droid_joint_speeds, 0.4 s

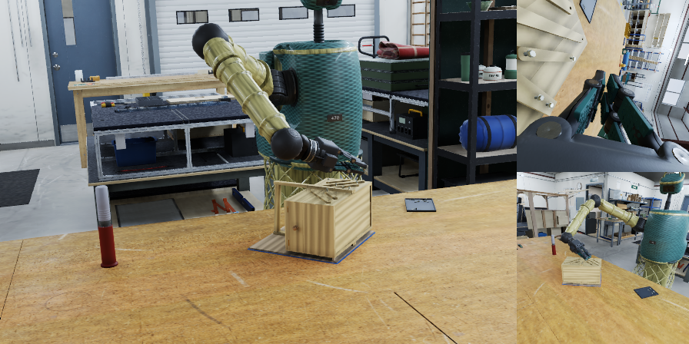R joints 121 36 25 85 28 -65 -19, 813 -183 231, -10 92 -37, 18 38 91, 6. Torso joints 604. Base. Camera 2424 -895 626, -94 25 -22, 26 96 -5

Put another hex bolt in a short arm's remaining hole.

[-0.07, -0.02, -0.08, -0.17, 0.18, -0.26, 0.56, 0.96, 0.000, 0.000, 0.000, 0.000]
